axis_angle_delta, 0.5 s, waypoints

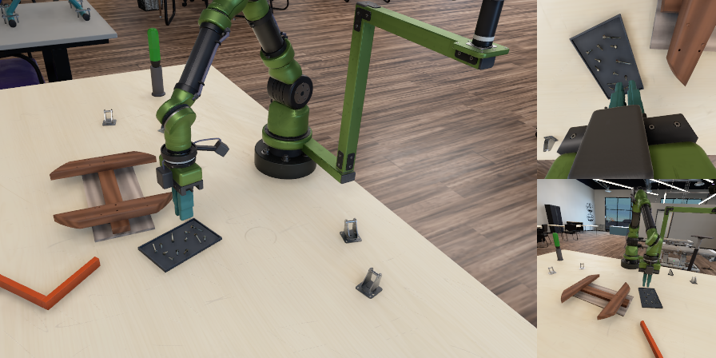R 350 173 64, -1 0 -100, 14 -99 0, 10. Camera 602 977 674, -42 -74 -54, -88 47 3

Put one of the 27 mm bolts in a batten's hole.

position: 0.0 0.0 0.3; rotation: 0.92 -0.21 -0.32 0.1
